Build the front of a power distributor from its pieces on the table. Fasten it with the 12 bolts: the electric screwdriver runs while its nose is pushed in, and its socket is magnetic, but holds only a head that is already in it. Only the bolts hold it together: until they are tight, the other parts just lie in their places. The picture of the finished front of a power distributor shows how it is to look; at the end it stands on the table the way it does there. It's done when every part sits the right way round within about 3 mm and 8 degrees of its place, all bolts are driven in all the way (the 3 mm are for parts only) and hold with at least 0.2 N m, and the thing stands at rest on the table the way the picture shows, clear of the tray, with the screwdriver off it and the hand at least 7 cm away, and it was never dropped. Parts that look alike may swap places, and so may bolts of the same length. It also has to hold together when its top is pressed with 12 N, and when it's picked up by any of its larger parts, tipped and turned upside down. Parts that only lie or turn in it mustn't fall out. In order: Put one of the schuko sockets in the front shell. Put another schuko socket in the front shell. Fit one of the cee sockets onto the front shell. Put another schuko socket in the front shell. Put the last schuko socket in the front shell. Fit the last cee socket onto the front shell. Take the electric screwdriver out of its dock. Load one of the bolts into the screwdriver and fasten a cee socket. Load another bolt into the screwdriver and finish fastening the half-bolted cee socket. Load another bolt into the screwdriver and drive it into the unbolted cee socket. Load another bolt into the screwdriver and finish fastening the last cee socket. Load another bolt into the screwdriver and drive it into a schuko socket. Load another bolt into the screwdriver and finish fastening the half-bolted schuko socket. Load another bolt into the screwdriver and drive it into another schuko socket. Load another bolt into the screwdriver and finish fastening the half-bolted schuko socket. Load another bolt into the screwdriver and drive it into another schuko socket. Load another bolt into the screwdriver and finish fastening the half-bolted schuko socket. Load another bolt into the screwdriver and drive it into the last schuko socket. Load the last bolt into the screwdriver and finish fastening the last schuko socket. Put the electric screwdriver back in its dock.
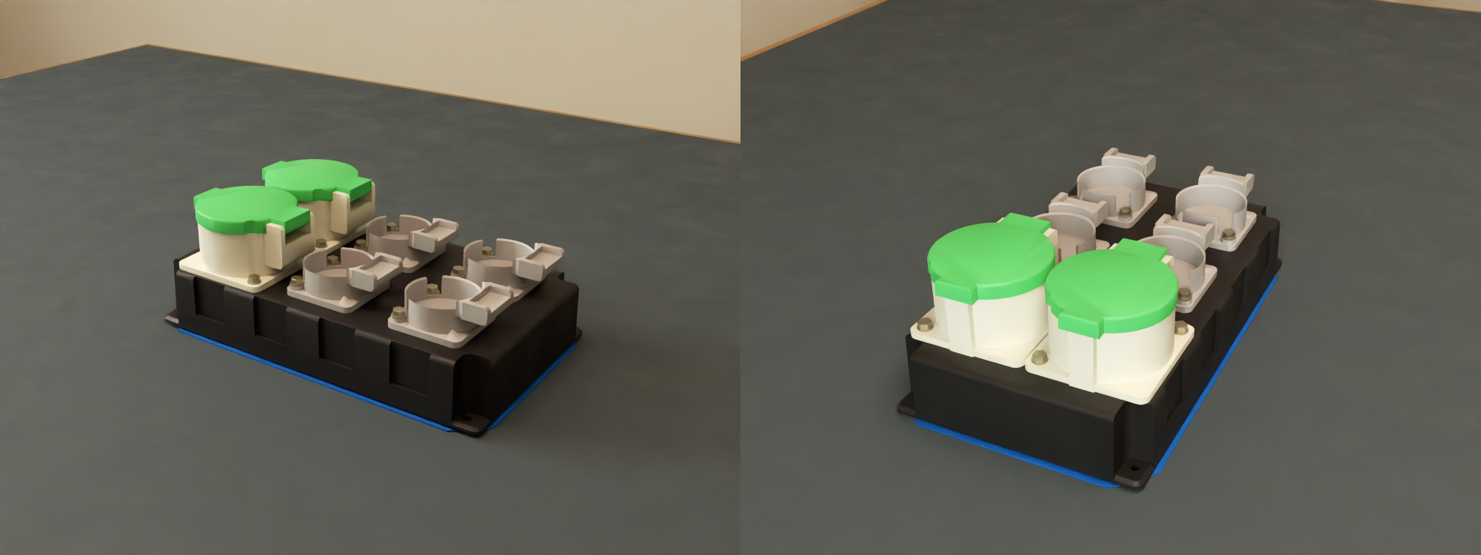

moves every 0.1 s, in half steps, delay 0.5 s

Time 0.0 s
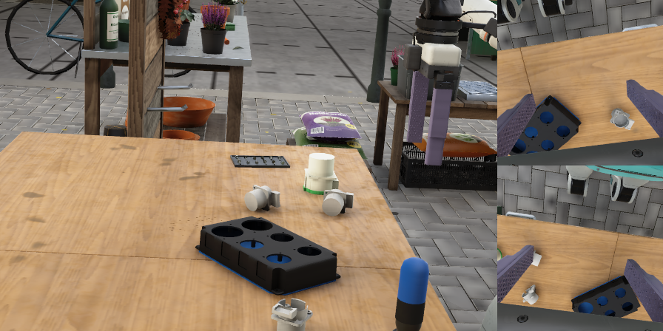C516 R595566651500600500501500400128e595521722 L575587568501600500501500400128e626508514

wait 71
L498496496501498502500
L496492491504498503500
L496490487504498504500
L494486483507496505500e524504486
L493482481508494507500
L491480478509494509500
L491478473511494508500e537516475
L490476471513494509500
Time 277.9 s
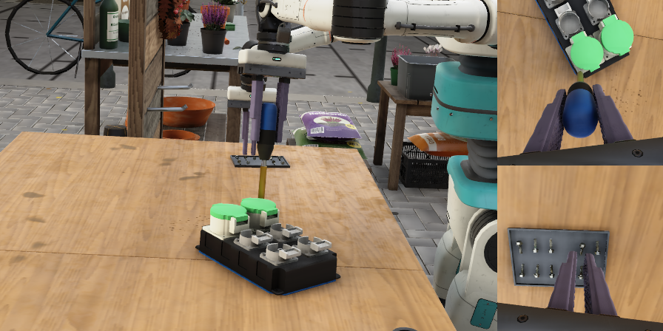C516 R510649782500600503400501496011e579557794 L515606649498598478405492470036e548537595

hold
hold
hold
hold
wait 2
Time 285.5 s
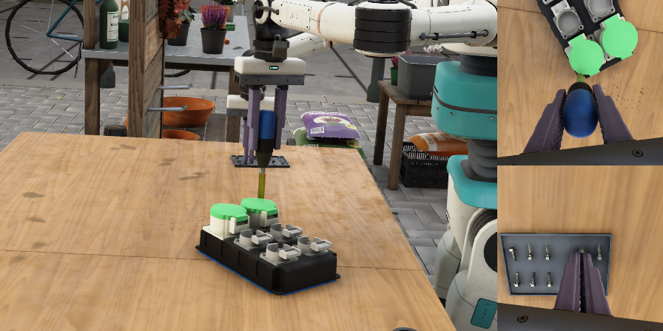C516 R510654782501600503400501499003e578560792 L514608642500600497405499470036e555539581

hold
Le502520499
L503512501
L503514501
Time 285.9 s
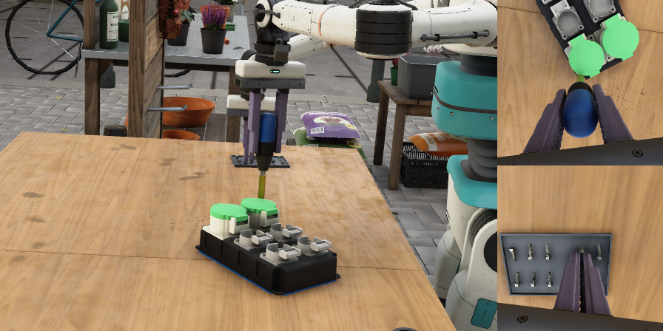C516 R510654782501600503400501499003e578560791 L514610642500600497405499470036e556540580

L503512501
L503514501
hold
L503514501
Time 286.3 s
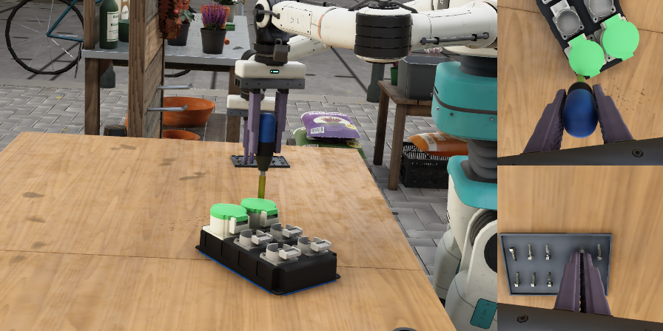C516 R510654782501600503400501499003e578560792 L514610642500600497405499470036e556542581

L503516501
hold
hold
hold
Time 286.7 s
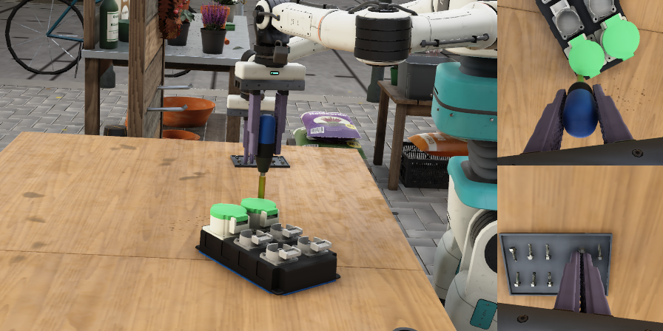C516 R510654782501600503400501499003e579560792 L514610642500600497405499470036e556543581

L503516501
hold
L503516501
hold
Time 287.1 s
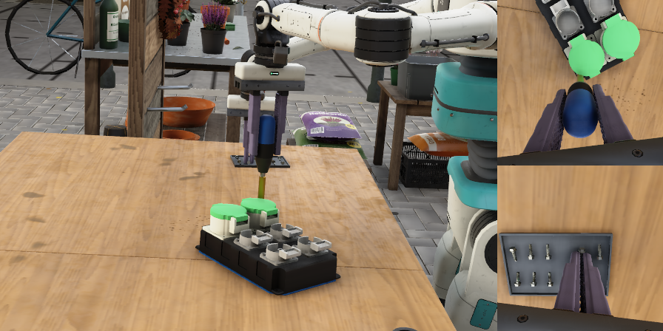C516 R510654782501600503400501499003e579560792 L514611642500600497405499470036e556543581

L503516501
hold
L503516501
hold
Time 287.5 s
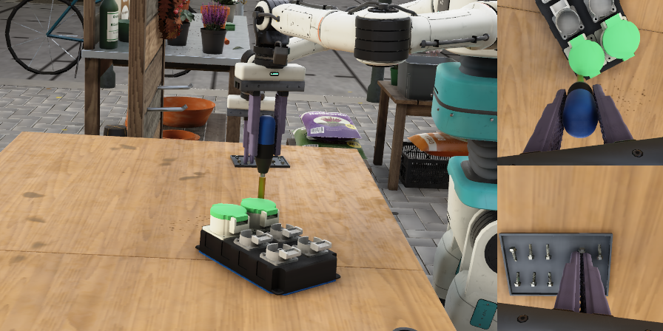C516 R510654782501600503400501499003e579560792 L514611642500600497405499470036e555543581

L503516501
hold
L503516501
R497496499
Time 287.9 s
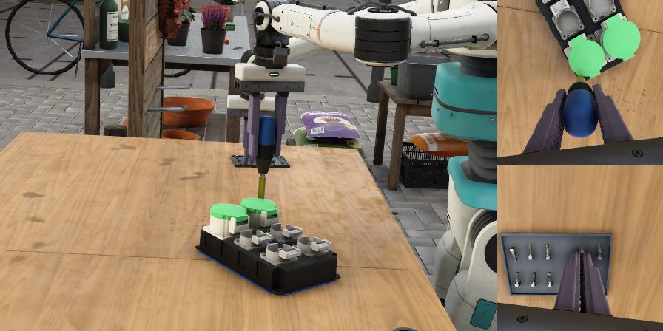C516 R510654782501600503400501499003e579560792 L514611642500600497405499470036e555543581

R497488499 L503516501
R499478494498500501500
R502468481493502504500 L504516500
R504464462485504505500
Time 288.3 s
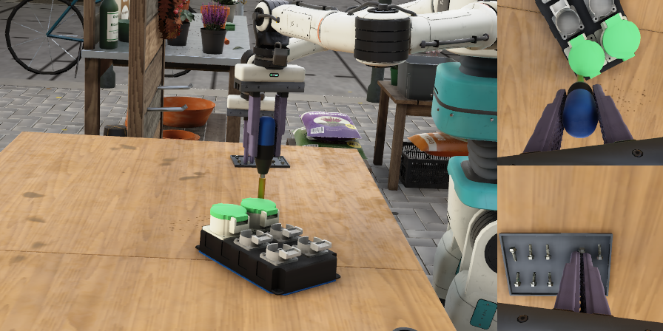C516 R510654782501600503400501499003e579560792 L514611642500600497405499470036e555543581

R507466441477506507500e525486528
R507472425471508510500
R508476416468510511500
R508480413465510511500
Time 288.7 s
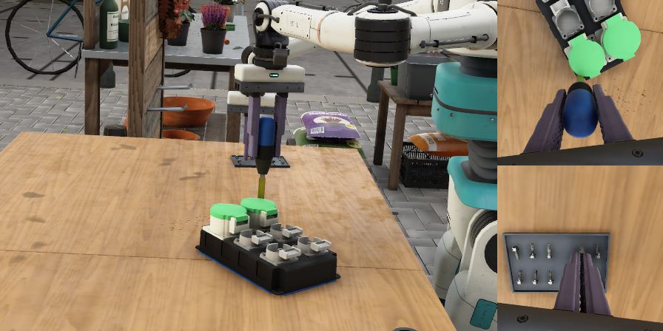C516 R510651781500600502400500500003e579559793 L514611642500600497405499469036e555543581

R508484411462508510500
R508486411462508510500
R508488413464510509500e527516514
R510488412464510509500
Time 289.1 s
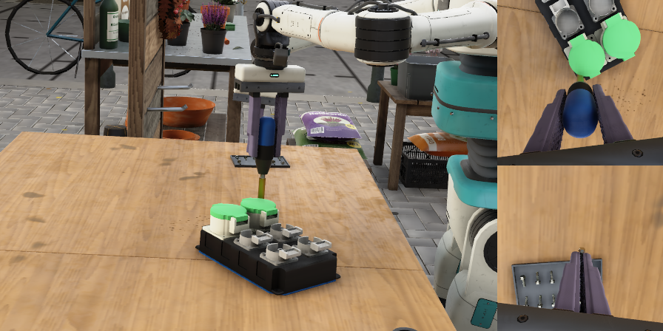C516 R511644767492599485400493505003e584557799 L514611642500600497405499470036e556543581

R510490412464508509500
R510492412464506509500
R509494415463506507500
R511496414463506507500
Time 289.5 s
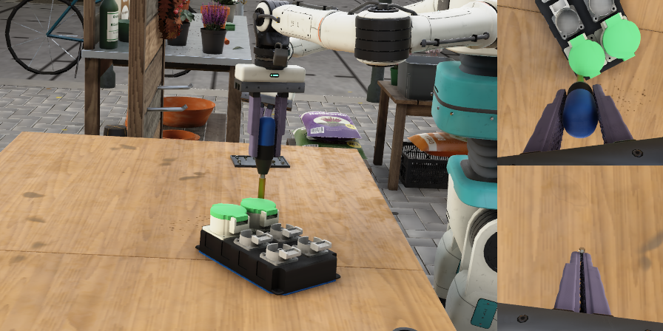C516 R513640748483590460402488515003e591560803 L514611642500600497405499470036e556543581

R512496412463506507500e518542487
R510498412462506505500
R508500418462506505500
R511502419462506505500
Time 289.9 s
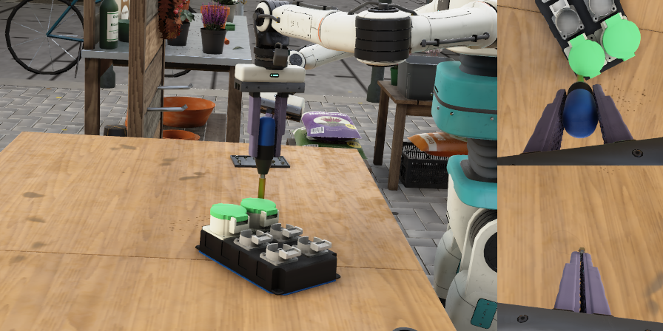C516 R516638729475576439404487524003e596566804 L514611642500600497405499470036e556543581

R514504420462504505500
R510508421464504504500
R508510422467504505500
R501510426473504504500
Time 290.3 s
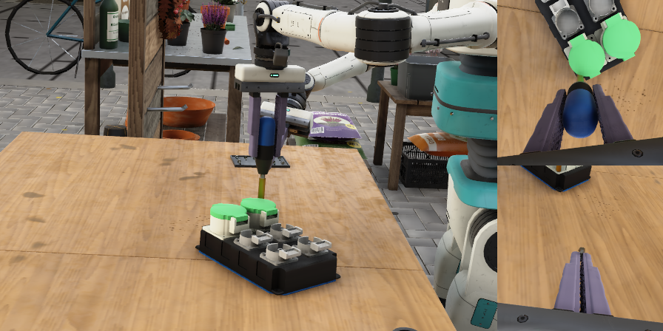C516 R518637710469555422405491531003e599575801 L514611642500600497405499470036e556543581

R496508433481502503500
R492504448489500501500
R492502466496500500500
R493502481
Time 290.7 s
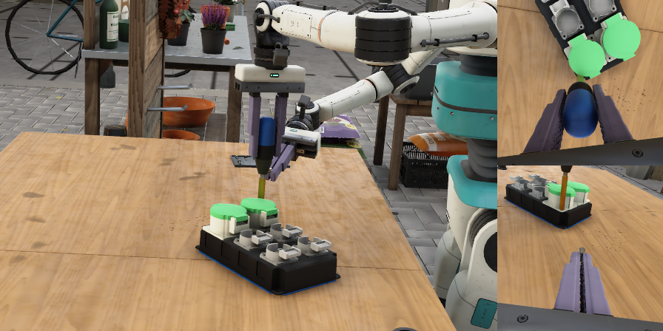C516 R520638693465531412407497536003e605591790 L514611642500600497405499470036e556543581

hold
hold
hold
hold
